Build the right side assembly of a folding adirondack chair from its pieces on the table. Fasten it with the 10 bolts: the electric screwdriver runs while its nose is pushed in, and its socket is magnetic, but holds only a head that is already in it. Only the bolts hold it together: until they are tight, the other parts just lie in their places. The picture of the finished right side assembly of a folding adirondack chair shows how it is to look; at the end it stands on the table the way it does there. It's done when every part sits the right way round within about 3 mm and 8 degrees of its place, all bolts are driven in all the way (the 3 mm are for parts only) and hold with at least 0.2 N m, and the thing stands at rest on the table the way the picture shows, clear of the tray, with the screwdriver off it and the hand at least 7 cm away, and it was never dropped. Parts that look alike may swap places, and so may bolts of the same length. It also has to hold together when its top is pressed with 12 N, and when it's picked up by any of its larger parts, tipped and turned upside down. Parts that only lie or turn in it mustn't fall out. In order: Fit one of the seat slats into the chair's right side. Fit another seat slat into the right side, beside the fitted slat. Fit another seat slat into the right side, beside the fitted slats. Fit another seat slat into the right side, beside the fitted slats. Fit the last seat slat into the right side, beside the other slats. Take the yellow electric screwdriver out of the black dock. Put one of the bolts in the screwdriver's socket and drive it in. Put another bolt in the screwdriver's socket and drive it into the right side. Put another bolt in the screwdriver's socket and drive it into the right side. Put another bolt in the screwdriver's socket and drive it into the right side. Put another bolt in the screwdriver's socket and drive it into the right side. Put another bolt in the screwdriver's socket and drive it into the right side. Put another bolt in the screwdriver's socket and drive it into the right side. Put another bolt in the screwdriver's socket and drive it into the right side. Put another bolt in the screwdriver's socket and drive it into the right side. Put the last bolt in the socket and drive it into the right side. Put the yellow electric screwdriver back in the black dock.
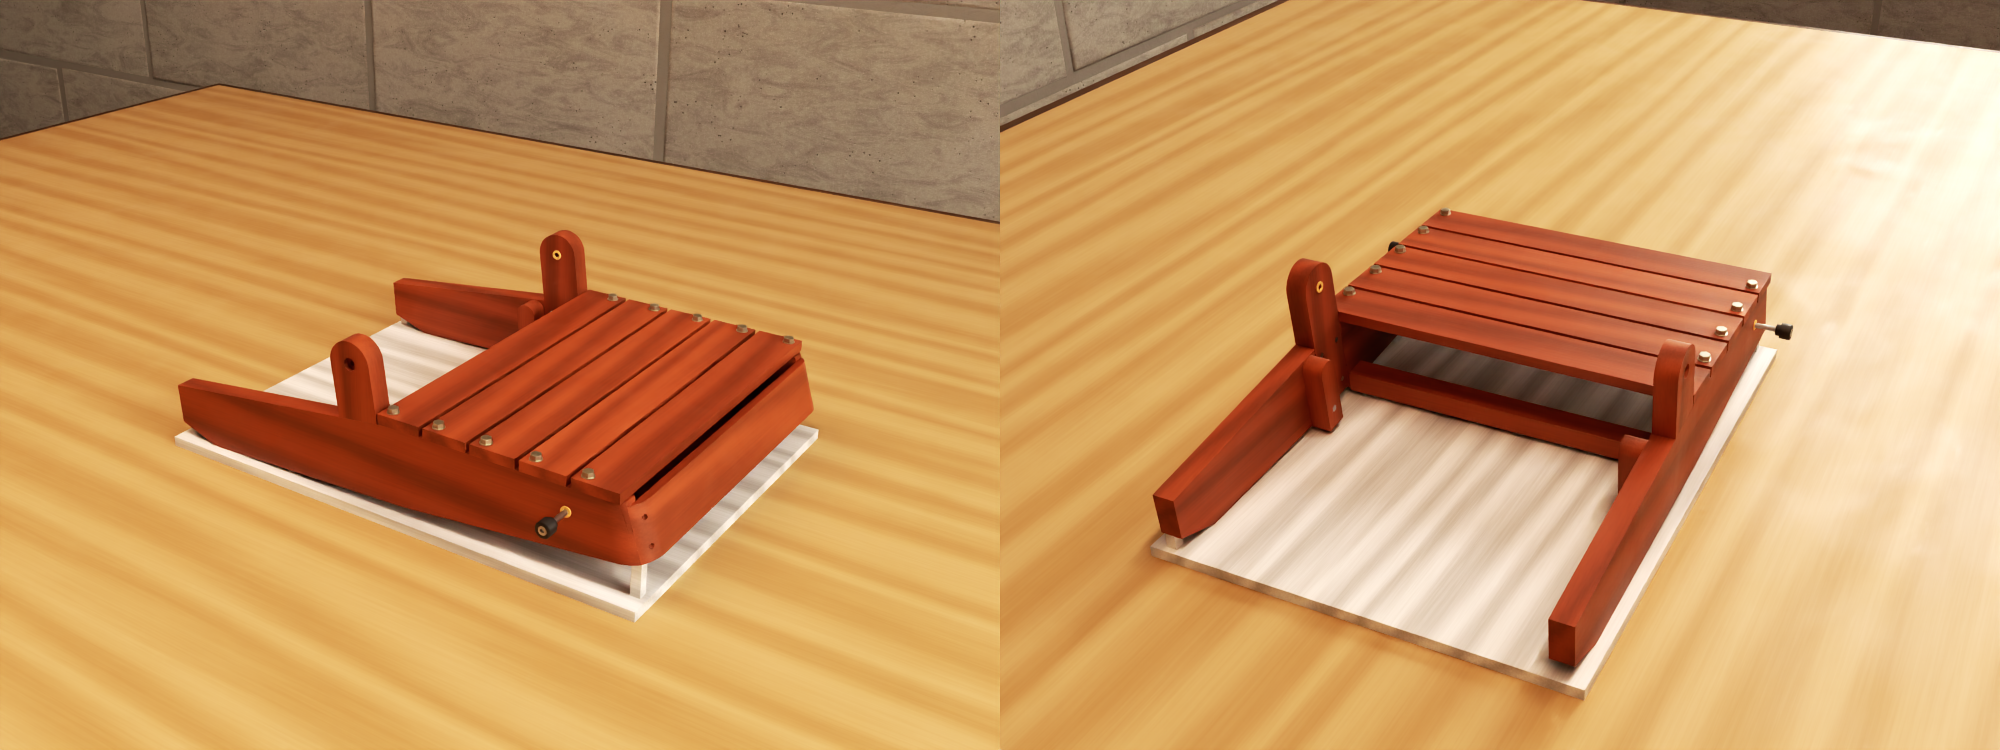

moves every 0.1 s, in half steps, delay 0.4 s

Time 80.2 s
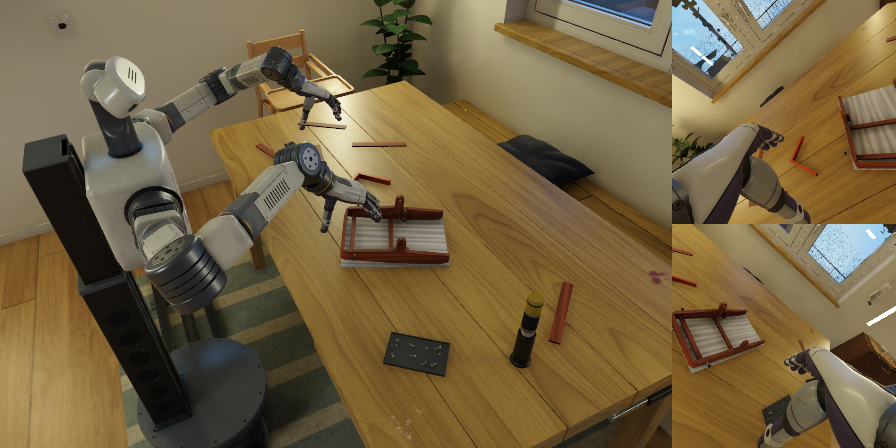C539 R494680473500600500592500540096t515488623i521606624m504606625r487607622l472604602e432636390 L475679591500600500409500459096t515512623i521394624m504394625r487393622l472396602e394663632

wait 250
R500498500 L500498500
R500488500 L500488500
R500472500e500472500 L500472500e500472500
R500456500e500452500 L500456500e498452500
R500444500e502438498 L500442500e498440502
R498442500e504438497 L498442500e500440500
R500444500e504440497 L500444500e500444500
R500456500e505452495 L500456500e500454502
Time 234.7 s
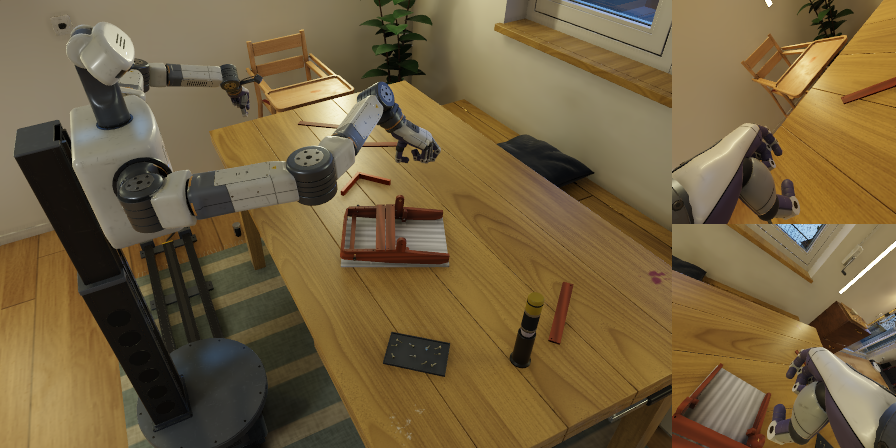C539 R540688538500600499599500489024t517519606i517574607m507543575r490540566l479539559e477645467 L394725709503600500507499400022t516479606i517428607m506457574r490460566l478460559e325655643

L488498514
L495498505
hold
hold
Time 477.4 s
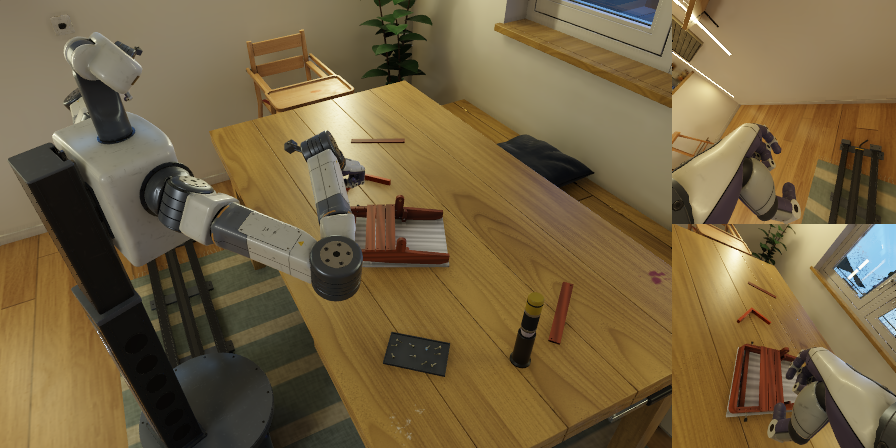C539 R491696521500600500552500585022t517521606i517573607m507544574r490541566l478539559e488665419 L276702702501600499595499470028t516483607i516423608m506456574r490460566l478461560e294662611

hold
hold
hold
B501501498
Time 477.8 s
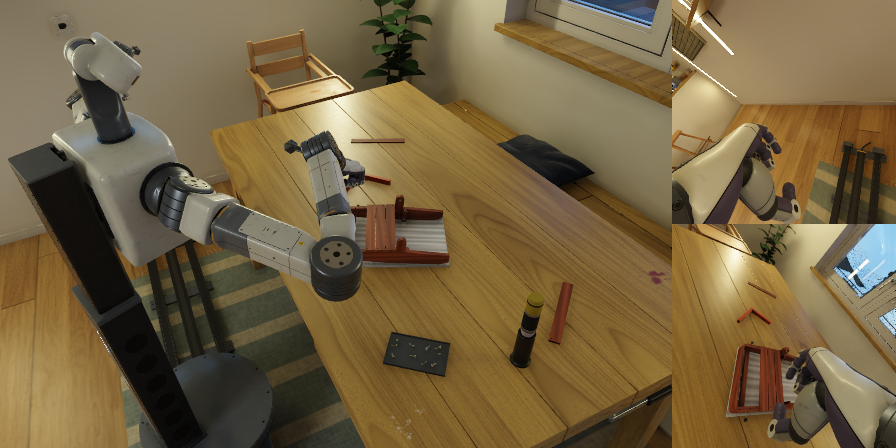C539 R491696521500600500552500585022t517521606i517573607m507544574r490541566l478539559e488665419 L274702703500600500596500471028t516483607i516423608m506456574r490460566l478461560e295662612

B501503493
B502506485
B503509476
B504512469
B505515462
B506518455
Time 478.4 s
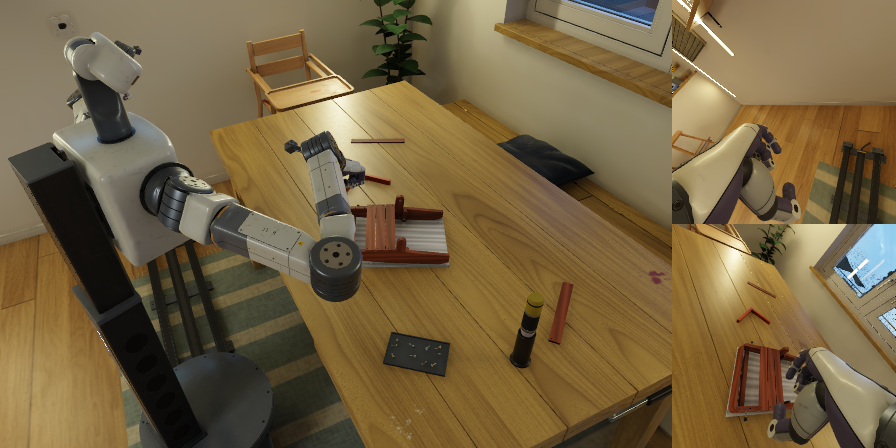C539 R491696520500600500553500585022t517521606i517573607m507544574r490541566l478539559e487665418 L276702704500600500595500470028t516483607i516423608m506456574r490460566l478461560e296662613

B506522448
B505526441
B505529436
B504532431
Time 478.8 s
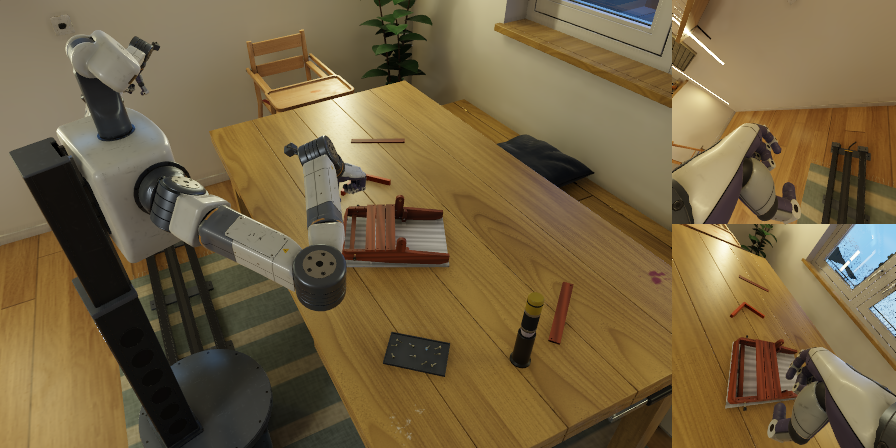C539 R491696514500600501560499580022t517521606i517573607m507544574r490541566l478539559e479665412 L293702715500600500592500462028t516483607i516423608m506456574r490460566l478461560e305662622

B503535427
B501538424
B499540420
B497542417
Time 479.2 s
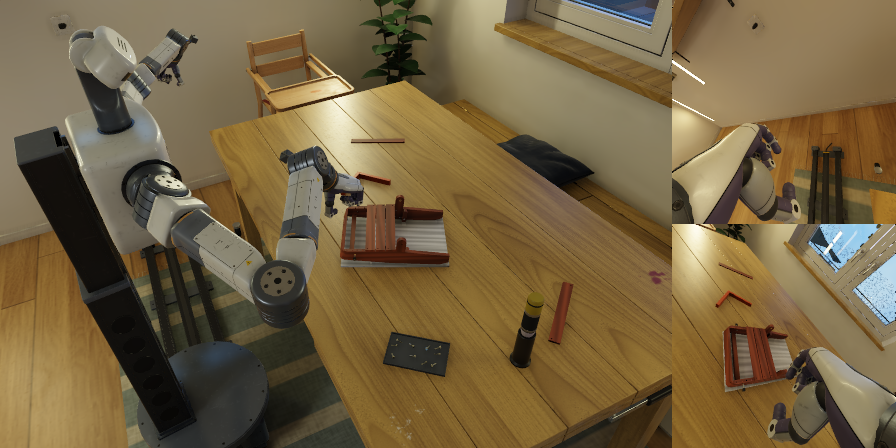C539 R489696501500600501572499569022t517521606i517573607m507544574r490541566l478539559e460665403 L327702732500600500585500447028t516483607i516423608m506456574r490460566l478461560e324663639

B494543415
B491544414
B488543413
B485542413
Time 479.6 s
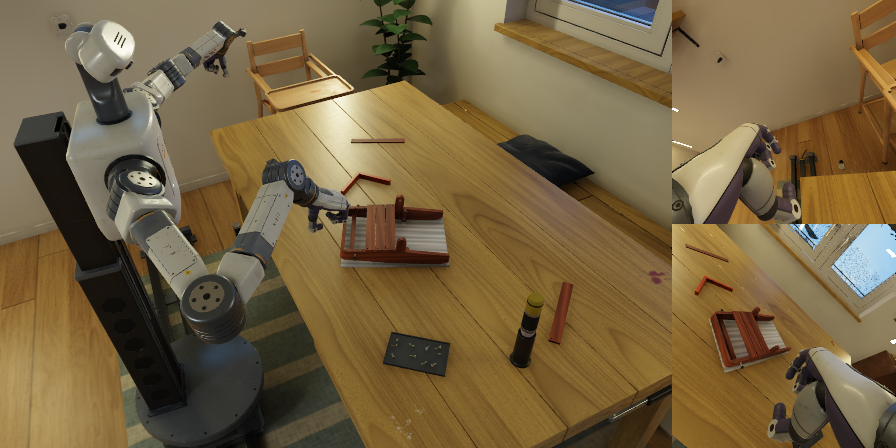C539 R480696486500600500586499551022t517521606i517573607m507544574r490541566l478539559e430665397 L373702747500600500571500430028t516483607i516423608m506456574r490460566l478461560e349663657

B483540414
B482538417
B480535419
B479533421
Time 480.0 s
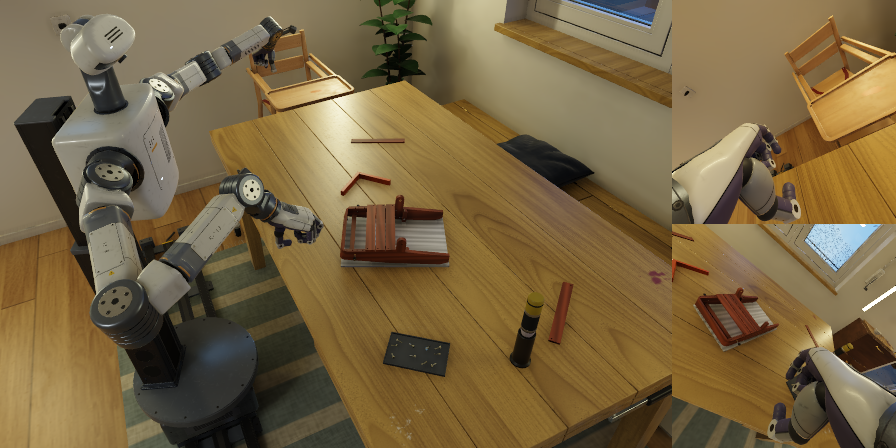C539 R461696471501600500596499528022t517521606i517573607m507544574r490541566l478539559e391665397 L423702751500600500551500414028t516483607i516423608m506456574r490460566l478461560e377662670

B479529426
B478525431
B479522435
B481519440
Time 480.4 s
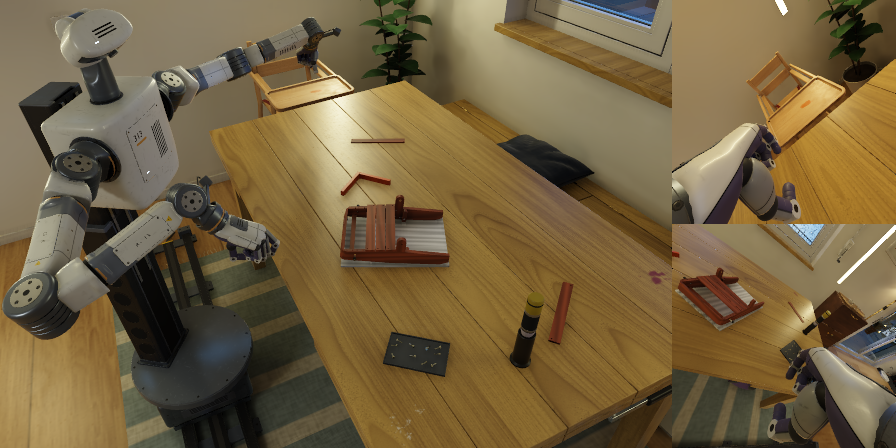C539 R436696460501600500600499504022t517521606i517573607m507544574r490541566l478539559e349665405 L467702741500600500529500404028t516483607i516423608m506456574r490460566l478461560e403662673

B483516446
B484513453
B486510459
B489508467
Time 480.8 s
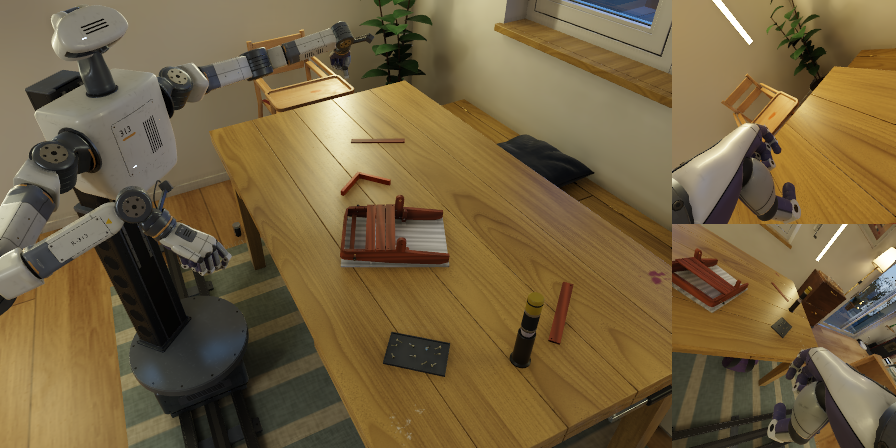C539 R410696454501600500599499483022t517521606i517573607m507544574r490541566l478539559e314665418 L498702722500600500508500400028t516483607i516423608m506456574r490460566l478461560e422663669

B492506474
B494503482
B496501490
hold
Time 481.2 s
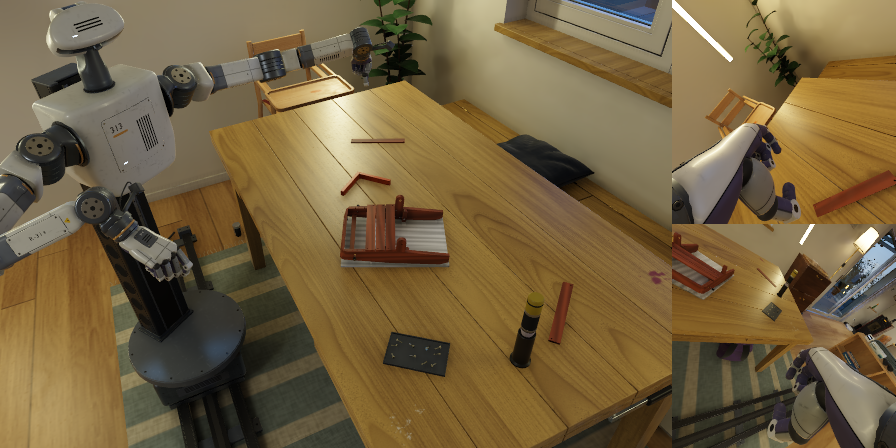C539 R390696452501600500595499469022t517521606i517573607m507544574r490541566l478539559e290665430 L516702705500600500494500400028t516483607i516423608m506456574r490460566l478461560e433663663

hold
hold
hold
hold
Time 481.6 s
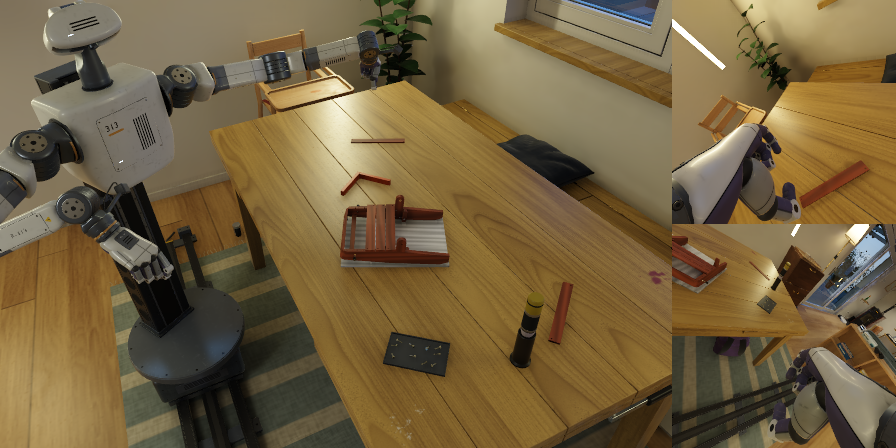C539 R382696451501600500593499464022t517521606i517573607m507544574r490541566l478539559e281665435 L522702696500600500488500401028t516483607i516423608m506456574r490460566l478461560e436663659

hold
hold
hold
hold
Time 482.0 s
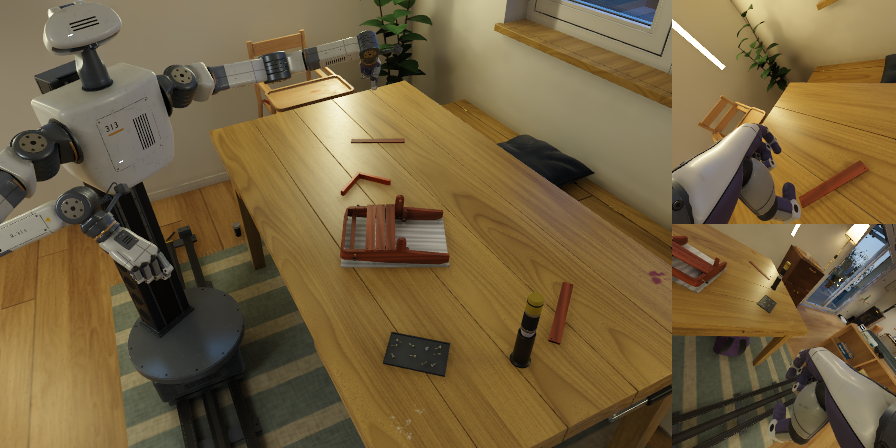C539 R382696451500600500593500464022t517521606i517573607m507544574r490541566l478539559e281665435 L522702696500600500488500401028t516483607i516423608m506456574r490460566l478461560e436663659

hold
hold
hold
hold
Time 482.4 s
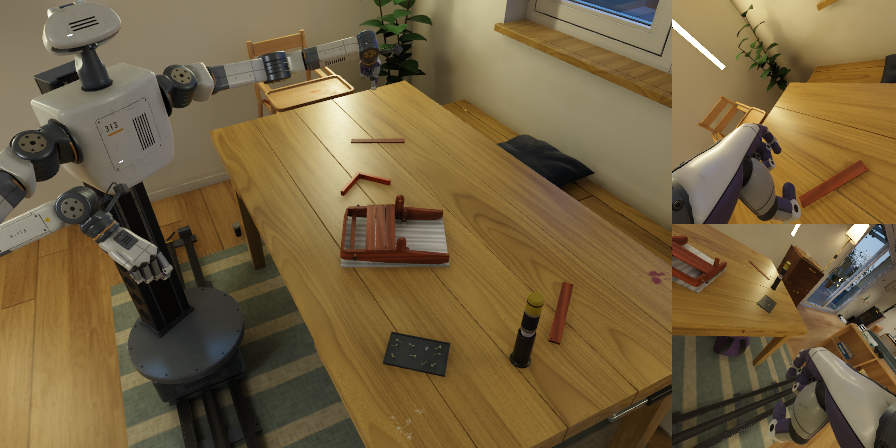C539 R382696451500600500593500464022t517521606i517573607m507544574r490541566l478539559e281665435 L522702696500600500488500401028t516483607i516423608m506456574r490460566l478461560e436663659

L500502500
R500504500 L500504500
R500506500 L500506500
R498508500 L500508500
R500510500e500514500 L500510500e500514502
R500514500 L500512500
R500516500e502520500 L498514500e500520502
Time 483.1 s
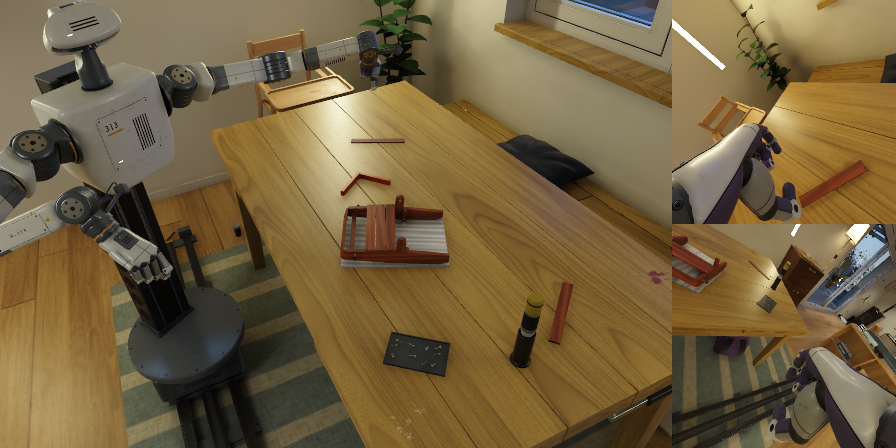C539 R382696451500600500593499464022t517521606i517573607m507544574r490541566l478539559e281665435 L522702696500600500488500401028t516483607i516423608m506456574r490460566l478461560e436663660

R500514500 L500514500
R500518500e500520500 L500520500e500520500
R500518500e500522500 L500520500
R500522500 L500522500e500526500
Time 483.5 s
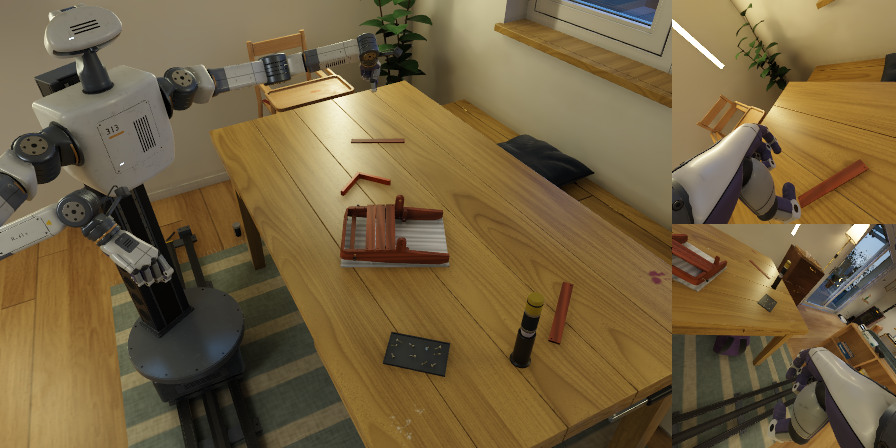C539 R382699451500600500593500464022t517521606i517573607m507544574r490541566l478539559e281667435 L522704696500600500488500401028t516483607i516423608m506456574r490460566l478461560e436665660

R500522500 L500522500
R500526500e500524500 L500524498e500526500
R500526500e500526500 L500524500e500528500
R500528500 L500528500
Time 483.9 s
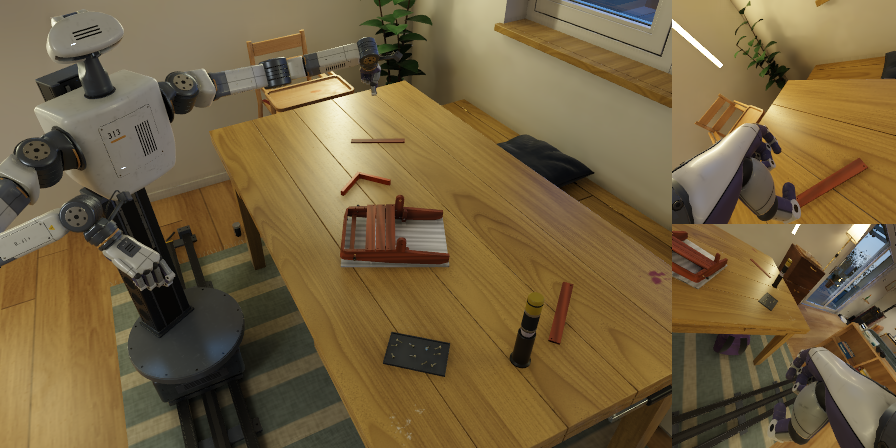C539 R382702451500600500593500464022t517521606i517573607m507544574r490541566l478539559e281671435 L522708696500600500488500401028t516483607i516423608m506456574r490460566l478461560e436668660

R500524500e500526500 L500526500e500528500
R500528500e500530500 L500528500
R500530500e502534500 L500530500
R502526500e500528500 L500528500e500528500
